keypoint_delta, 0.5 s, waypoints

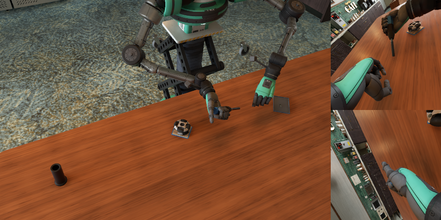R 271 868 874, 64 -41 -65, -12 78 -61, 0, tips 65 95 80, 22 43 76, 5 42 75, -11 39 72, -29 50 76. L 430 972 1033, -11 99 2, 42 3 91, 7, tips 18 -31 105, 18 -62 106, 6 -44 72, -10 -40 65, -22 -40 58. Base. Camera 1810, 1 70 71, 100 -2 0

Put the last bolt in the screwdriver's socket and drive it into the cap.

R541537525497498498499498498t499501500i500500497m500501496r500502498l500500499 L592509540528502489504502511t500500501i499500502m501500500r500500501l501500500 B500500500
